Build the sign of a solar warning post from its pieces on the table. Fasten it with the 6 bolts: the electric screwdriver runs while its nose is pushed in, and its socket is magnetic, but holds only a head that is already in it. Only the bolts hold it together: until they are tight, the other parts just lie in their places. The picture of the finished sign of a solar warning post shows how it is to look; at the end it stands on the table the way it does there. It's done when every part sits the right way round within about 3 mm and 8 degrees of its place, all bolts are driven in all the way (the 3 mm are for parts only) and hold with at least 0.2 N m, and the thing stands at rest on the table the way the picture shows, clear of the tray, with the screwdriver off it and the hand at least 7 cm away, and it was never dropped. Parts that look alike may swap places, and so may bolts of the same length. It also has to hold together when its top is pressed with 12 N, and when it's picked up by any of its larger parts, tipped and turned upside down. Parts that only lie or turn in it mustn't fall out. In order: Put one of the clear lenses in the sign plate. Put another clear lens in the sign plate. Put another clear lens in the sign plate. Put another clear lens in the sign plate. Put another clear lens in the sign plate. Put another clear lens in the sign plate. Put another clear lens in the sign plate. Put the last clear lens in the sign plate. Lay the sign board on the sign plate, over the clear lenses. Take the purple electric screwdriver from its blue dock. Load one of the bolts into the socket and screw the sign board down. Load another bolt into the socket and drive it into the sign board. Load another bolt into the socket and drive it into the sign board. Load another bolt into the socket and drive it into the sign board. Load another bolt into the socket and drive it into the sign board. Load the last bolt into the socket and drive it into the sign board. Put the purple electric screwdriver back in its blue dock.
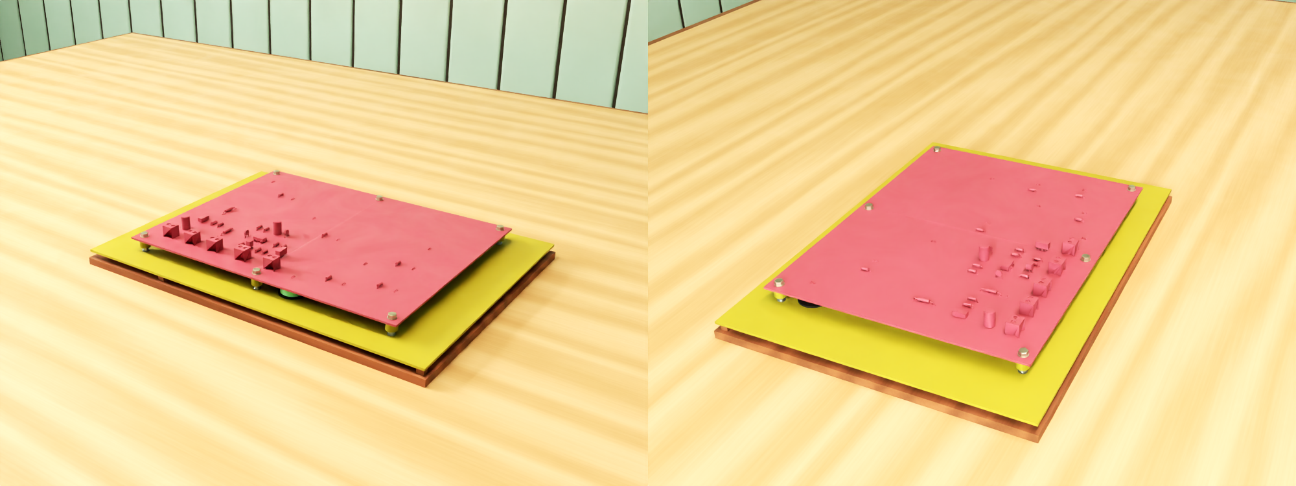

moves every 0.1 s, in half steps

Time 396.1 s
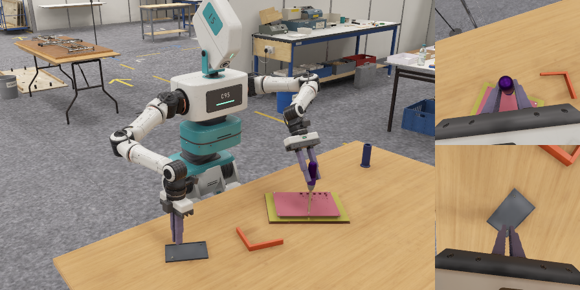C522 R459714558495600497564501423009e411644615 L586683609524582447409500459032e599618714

R462520464488500511500
R483516482494500506500
R494508494
R500502500498500501500
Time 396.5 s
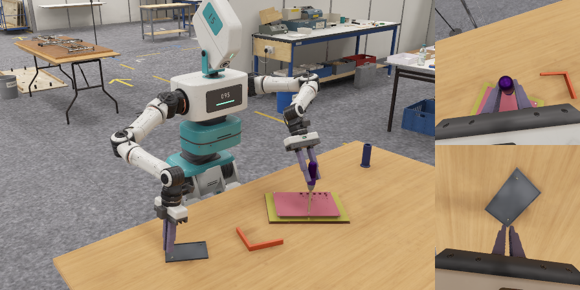C522 R454718552490599492564500423009e411644614 L586683609524582447409500459032e599618714

R501500502
hold
hold
hold
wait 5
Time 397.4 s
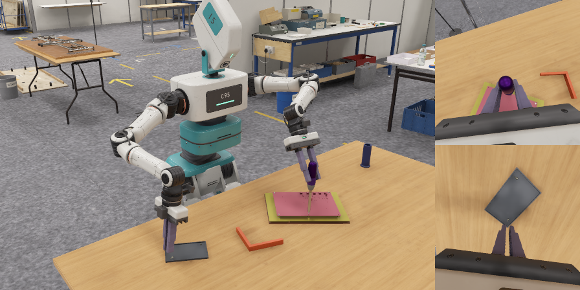C522 R454718553489599491564500423009e411644615 L586683609524582447409500459032e599618714

hold
hold
hold
hold
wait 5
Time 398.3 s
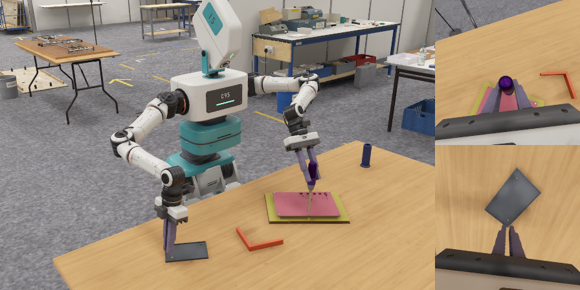C522 R454718553489599491564500423009e411644615 L586683609524582447409500459032e599618714

hold
hold
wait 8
R500500500498500501505 L500500500
R501506502494502501500 L501502502
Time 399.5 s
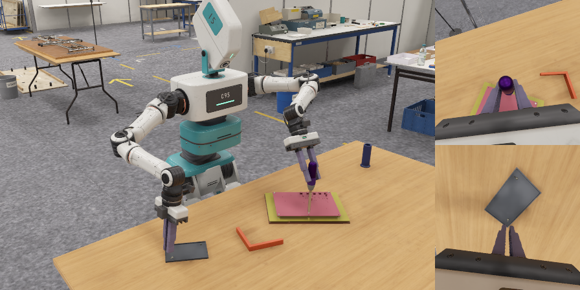C522 R454718553489599491564500423009e411644615 L586683609524582447409500459032e599618714

R502514504490506503500 L501504502
R502518504488508504500 L501504502
R502520504486508503497
R500522504484508504500 L500502500
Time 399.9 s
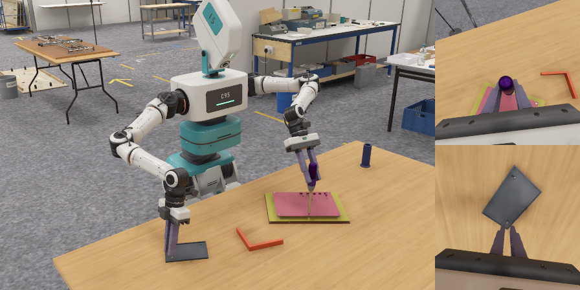C522 R454721553486597482560494420014e409645616 L586684609524582447409500459032e599618714

R500522504487508505500
R502520504492504502500 L501500502
R503518501 L501500502
R498510501 L498500501
